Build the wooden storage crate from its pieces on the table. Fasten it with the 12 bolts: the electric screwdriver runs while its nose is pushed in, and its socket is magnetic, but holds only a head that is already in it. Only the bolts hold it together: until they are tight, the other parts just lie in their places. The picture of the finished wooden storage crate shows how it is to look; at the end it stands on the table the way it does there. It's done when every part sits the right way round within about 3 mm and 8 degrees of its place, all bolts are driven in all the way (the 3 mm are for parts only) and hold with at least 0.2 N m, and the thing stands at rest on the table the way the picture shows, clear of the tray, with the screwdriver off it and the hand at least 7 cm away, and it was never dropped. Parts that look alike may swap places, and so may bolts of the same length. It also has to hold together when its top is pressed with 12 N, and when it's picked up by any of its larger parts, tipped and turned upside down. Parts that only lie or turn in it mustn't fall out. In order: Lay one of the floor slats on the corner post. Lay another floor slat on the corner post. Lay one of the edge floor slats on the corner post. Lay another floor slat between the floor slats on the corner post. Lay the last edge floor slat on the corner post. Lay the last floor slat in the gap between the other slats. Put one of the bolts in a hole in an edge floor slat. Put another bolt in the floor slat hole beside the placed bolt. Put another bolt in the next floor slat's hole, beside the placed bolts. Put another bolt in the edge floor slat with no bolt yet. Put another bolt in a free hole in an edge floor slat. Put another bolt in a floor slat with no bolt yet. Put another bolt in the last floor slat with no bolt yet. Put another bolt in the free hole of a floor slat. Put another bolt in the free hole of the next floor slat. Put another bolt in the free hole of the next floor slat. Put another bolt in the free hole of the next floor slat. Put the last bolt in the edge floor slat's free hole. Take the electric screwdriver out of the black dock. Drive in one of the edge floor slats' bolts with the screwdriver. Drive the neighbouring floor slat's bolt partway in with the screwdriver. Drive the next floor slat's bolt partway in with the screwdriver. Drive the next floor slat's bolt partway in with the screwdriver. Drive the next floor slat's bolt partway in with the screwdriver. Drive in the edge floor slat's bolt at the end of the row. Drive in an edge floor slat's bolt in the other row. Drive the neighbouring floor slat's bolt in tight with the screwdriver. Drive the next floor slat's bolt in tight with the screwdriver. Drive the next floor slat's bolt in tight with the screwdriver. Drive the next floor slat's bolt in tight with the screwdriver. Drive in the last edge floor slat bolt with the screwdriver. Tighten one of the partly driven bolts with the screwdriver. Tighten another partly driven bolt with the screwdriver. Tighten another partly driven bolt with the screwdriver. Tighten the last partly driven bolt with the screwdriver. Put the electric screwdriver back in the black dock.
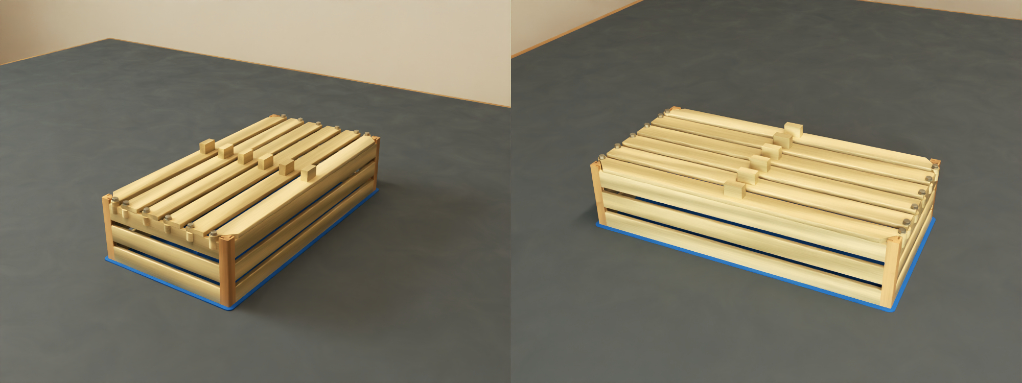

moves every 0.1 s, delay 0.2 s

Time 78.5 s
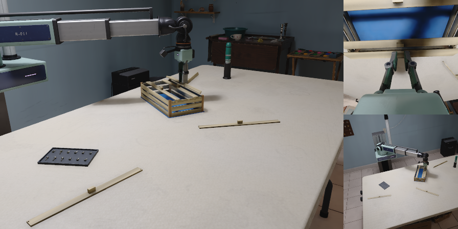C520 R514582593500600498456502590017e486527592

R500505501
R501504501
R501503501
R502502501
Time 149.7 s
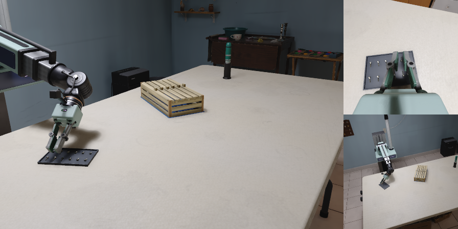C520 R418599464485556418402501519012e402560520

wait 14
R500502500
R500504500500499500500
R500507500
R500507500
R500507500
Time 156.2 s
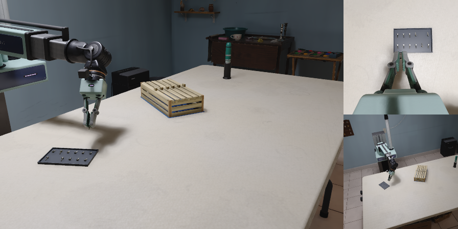C520 R444586487498580441400502505006e421538528

R553494544519493500500
R553495544519493500500
R552495544519493500500
R552495544518494500500
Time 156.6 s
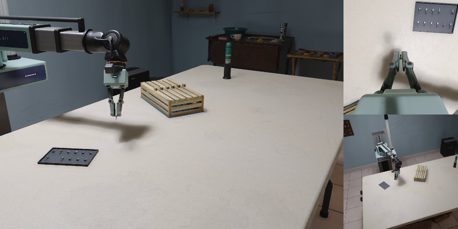C520 R462583502503591459400502497006e436531531

R553494544518494501500
R553494543518494501500
R552494543518493502500
R551493543518493502500
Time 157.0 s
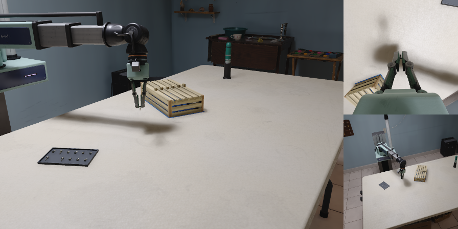C520 R480581517505598479401503490006e452527533

R552492543518493502500
R552492543518494502500
R552493542518494503500
R551495541518494503500
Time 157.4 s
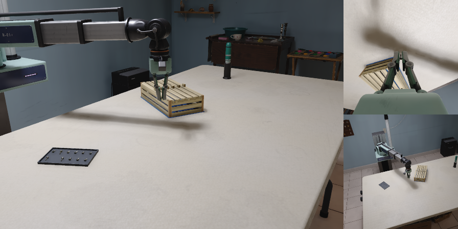C520 R497578532504600500402504482006e471524535

R550497540517494503500
R547499538516494503500
R543501535514495503500
R538503532513495503500
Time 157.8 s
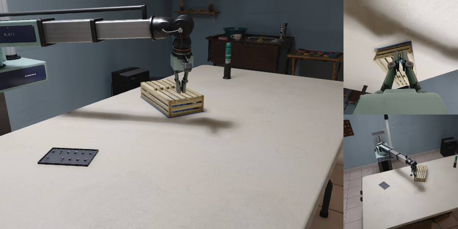C520 R515576546499598520403504476006e491524537

R532507528511496503500
R526510522509497503500
R519513515507498502500
R511514509505499501500
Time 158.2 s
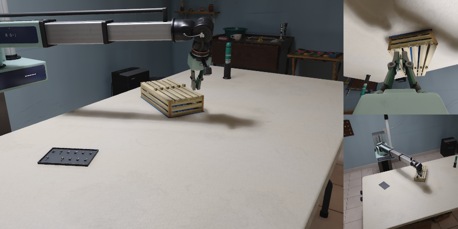C520 R528578556494594534404505471006e505528539

R505513504503499501500
R501510501
R500507500
R500504500
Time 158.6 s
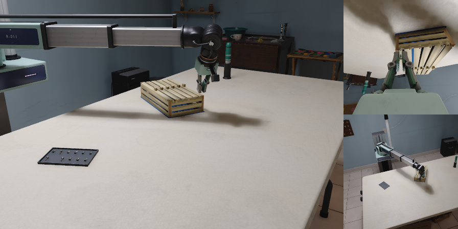C520 R532582559492592539405505470006e509532539

R500503500
hold
hold
R500501500
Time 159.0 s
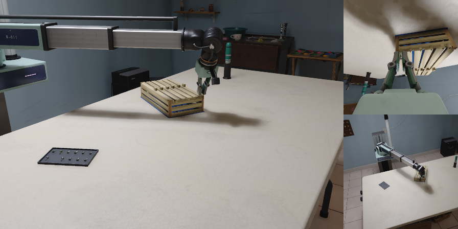C520 R532584559492591540405504470006e509534539

hold
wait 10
R500502499
R500505498
R500506498
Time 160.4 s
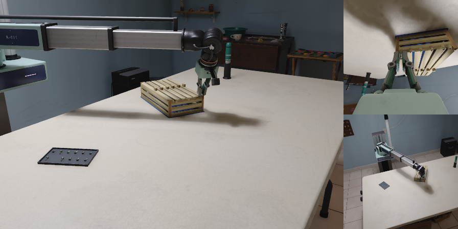C520 R532584559492591540405504470006e509534539

R499504499
R499504500
hold
hold
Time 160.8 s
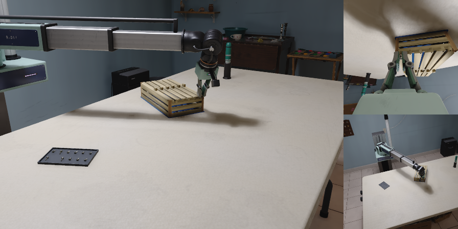C520 R531586559492591540405504470006e509535538

hold
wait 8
R500500500500500500515
R500500500500500500505
hold
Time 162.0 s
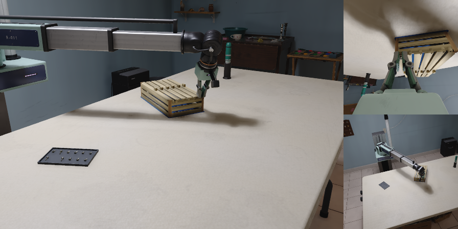C520 R531586559492591540405504470006e509535538

hold
R500499500
R501494500
R501487500
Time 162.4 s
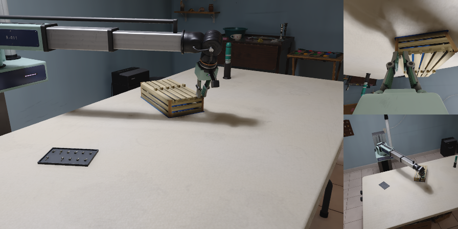C520 R531586559492591540405504470011e509535538

R501479500
R500474501
R500475501
R499479501
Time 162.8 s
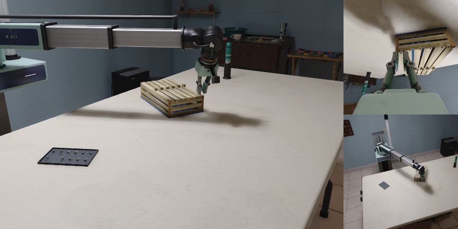C520 R532580559492592539405504470011e509530538

R500487500
hold
hold
hold
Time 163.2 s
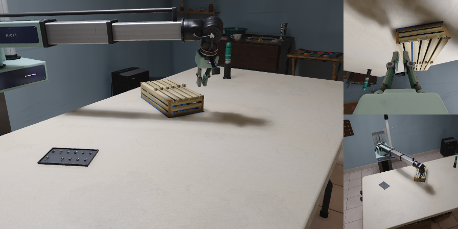C520 R531574559492592539405504470011e509525539

hold
hold
hold
hold
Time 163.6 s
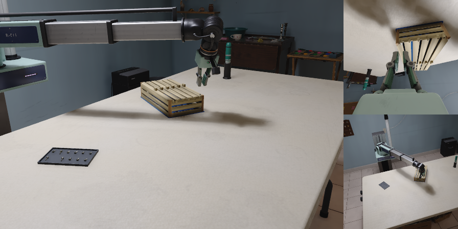C520 R531574559492591540405504470011e509525538

hold
hold
hold
B500498500
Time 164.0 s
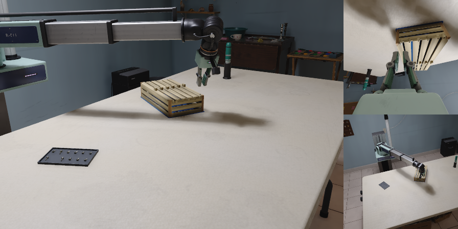C520 R531574559492591540405504470011e509525538

B500491500
B500479500
B501466500
B501454500
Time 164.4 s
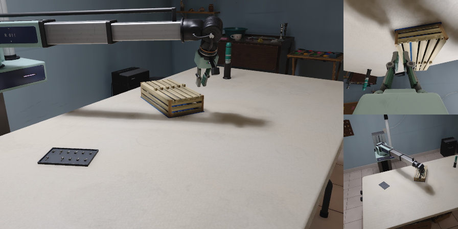C520 R529575556492592539405504470011e507525535

B500445500
B500440500
B500439500
B500440499
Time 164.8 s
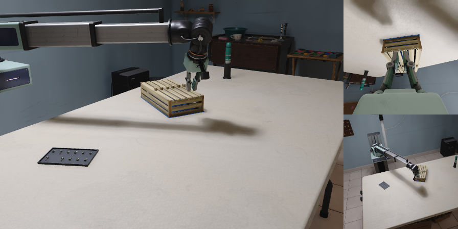C520 R516574537492591539405504470011e494525516

B500444499
B501451500
B501460500
B500472500
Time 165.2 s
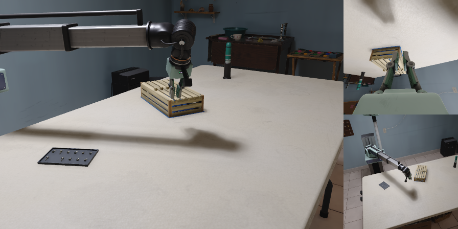C520 R502574516492591540405504470011e480525495

B500485500
hold
hold
hold
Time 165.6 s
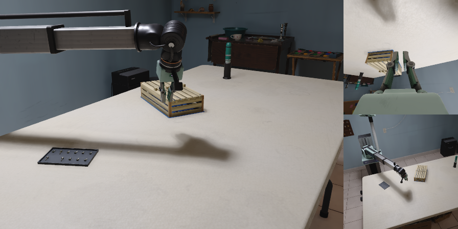C520 R498574509492591540405504470011e476525489

hold
hold
hold
hold
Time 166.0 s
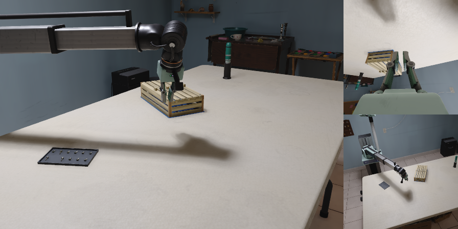C520 R498574510492591540405504470011e476525489

hold
hold
hold
hold
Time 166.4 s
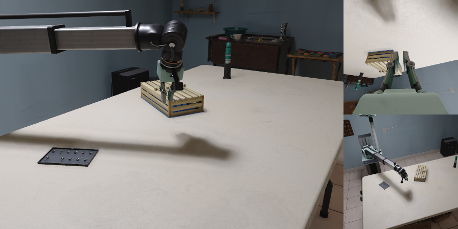C520 R498574510492591540405504470011e476525489

hold
hold
hold
hold
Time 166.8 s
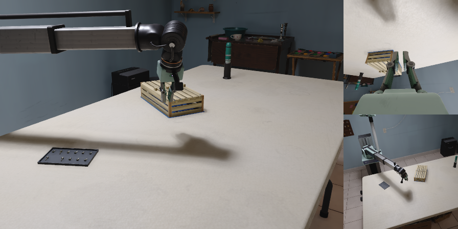C520 R498574510492591540405504470011e476525489

hold
hold
hold
R498500499499500500504
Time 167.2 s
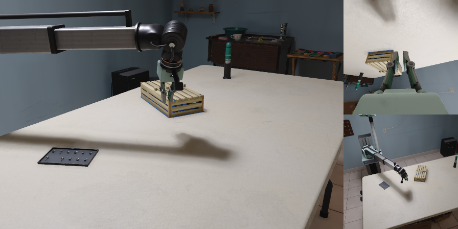C520 R498574510492591540405504470011e476525489

R493501498497501499500
R487501495495501498500
R480502492492502497497
R474503489488503496500
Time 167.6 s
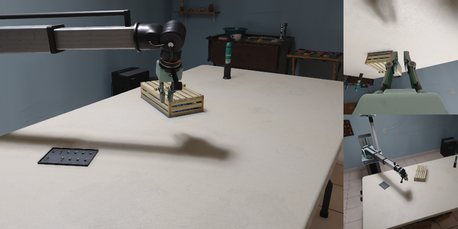C520 R496575509493593537404504471015e473525490

R468504485485504496500
R462504482482505495500
R458505480480505495500
R455505480478506495500
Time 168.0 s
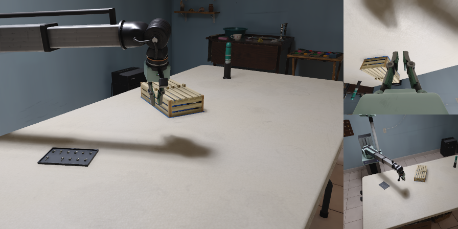C520 R486576505498597522404504474012e460523493

R453506480478506495500
R451507480477506496500
R450507479477505496500
R451507480477505496500
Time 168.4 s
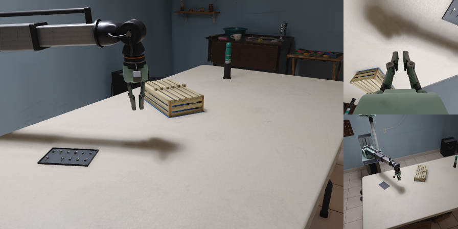C520 R470578498505600497402504480012e440524500

R452506480477506497500
R452507481477506497500
R452508480477506498500
R452509480477506498500
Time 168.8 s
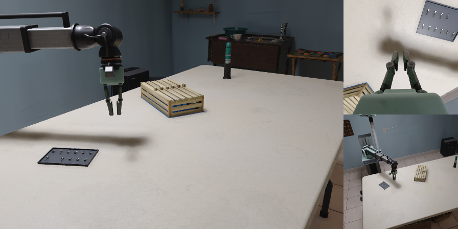C520 R453581491507595470401503486012e422528508

R453509480477506498500
R455510480478506499500
R457511479478506499500
R460513480479505500500
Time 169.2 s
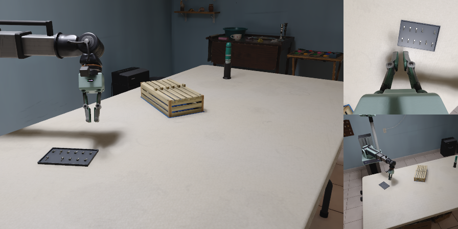C520 R437585484506583445400502492012e406536514

R464514483481505500500
R468515486483504500500
R473516488485504500500
R479517490487504500500
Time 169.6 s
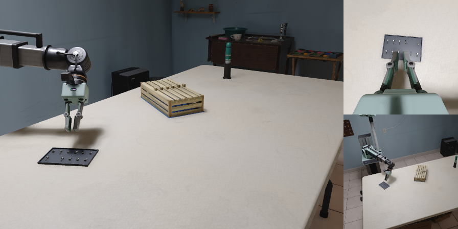C520 R425590478503569427400501498012e395547518

R485517493489503500500
R491516495492502500500
R495514497495501501500
R499510499497501501500
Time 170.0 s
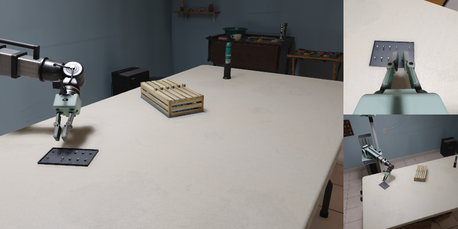C520 R418596475500558418400501501012e391557520

hold
hold
hold
hold
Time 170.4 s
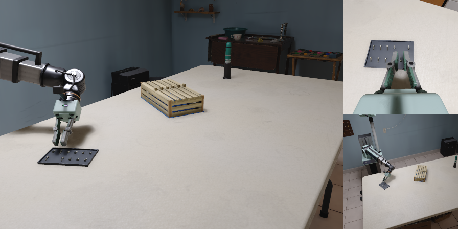C520 R418599475499555417400500502012e392560520

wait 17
R500502500
R500505500500501500500
R500508500
R500509500
R500508500500501500500
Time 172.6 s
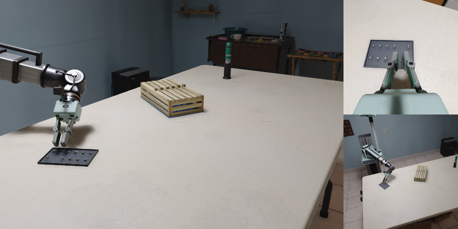C520 R418600475498555417400500502012e392561520

R500506500
R500505501
R500504501
R500504500
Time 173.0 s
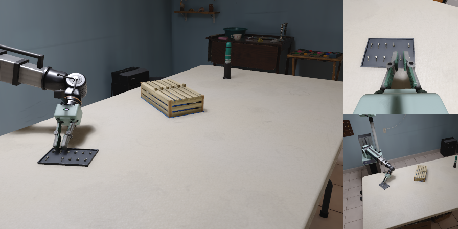C520 R418602475497555417400500503012e393563520

hold
R500502499
R500501500500500500488
hold
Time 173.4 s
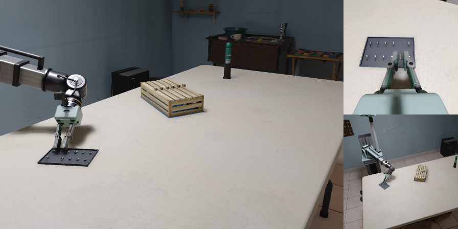C520 R418604475497555417400500503012e393564520

R500500500
hold
hold
hold
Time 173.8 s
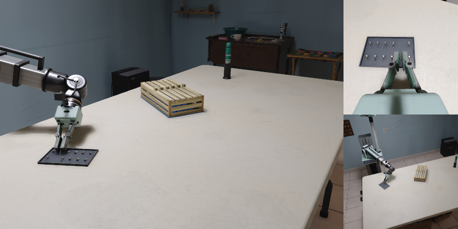C520 R418604475497555417400500503006e393564520

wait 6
R500500500500500500514
R500500500500500500506
hold
hold
hold
hold
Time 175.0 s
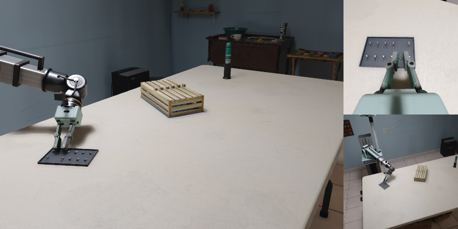C520 R418604475497555417400500503012e393564520

hold
R500500499
hold
hold
R500500500500500499488
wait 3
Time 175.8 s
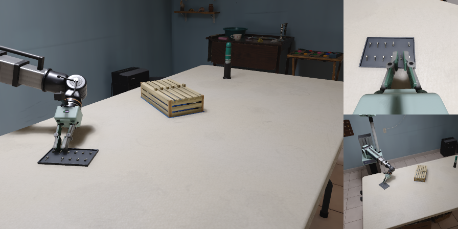C520 R418604475498555417400501503006e392564520

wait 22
R501498500
R501493499
R502487501502499500500
R506479505505498500500
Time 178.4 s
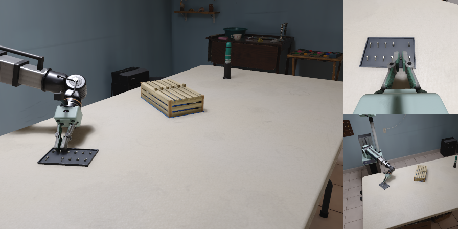C520 R418603475498555417400501503006e393563520

R514474511508497500500
R525473519512496500500
R536476527515495501500
R544479534517494501500
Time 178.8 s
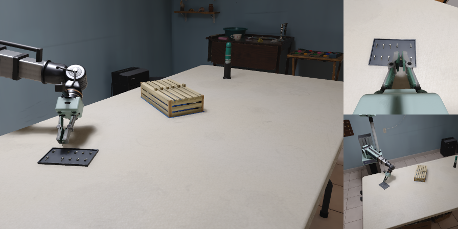C520 R423595478500562422400501501006e395554520

R549483538518494501500
R550486540518493501500
R552489541519493501500
R553490541519493502500
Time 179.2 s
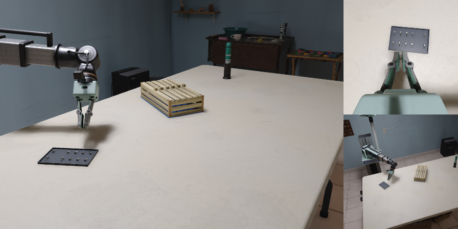C520 R438588490504577436400501494006e408542523

R553490541519493502500
R553490541519493503500
R553491541519493503500
R554492540520493503500
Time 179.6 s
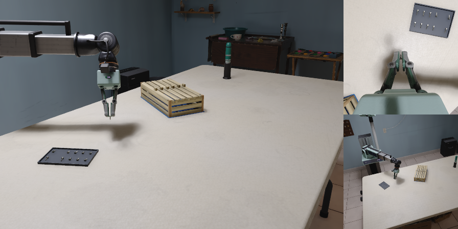C520 R456584505507589455401500486006e425533526

R554493540520493504500
R554492539519493504500
R554492539519494504500
R554493539519494505500
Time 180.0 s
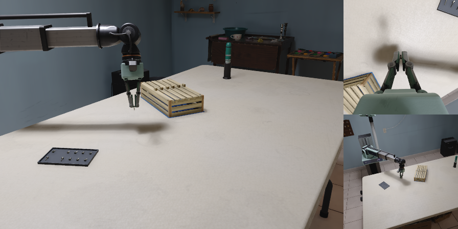C520 R475581518506597477403500478006e444527527

R554494539519493505500
R554494540518493506500
R554494541518493506500
R554494541518493506500
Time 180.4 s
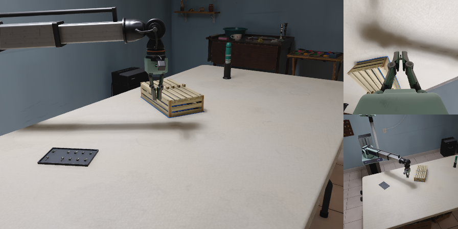C520 R493578531500600499405500470006e466524528

R552495540517494506500
R548497536516494506500
R543501533515495506500
R539504529513495506500
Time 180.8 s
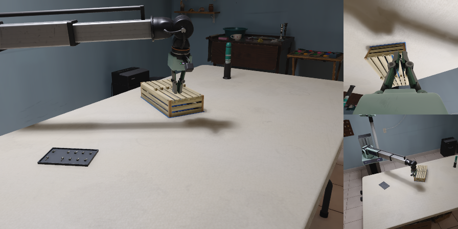C520 R511576545492598518407500463006e488523530

R533507525511496505500
R527510521509496504500
R520512516508497503500
R512513510505498502500
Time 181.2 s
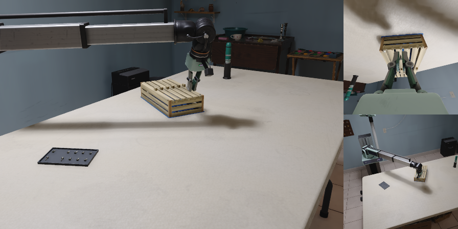C520 R523578554485594531409500458006e505527532

R506512505503499501500
R502510502
R500507500501500500500
R500505500
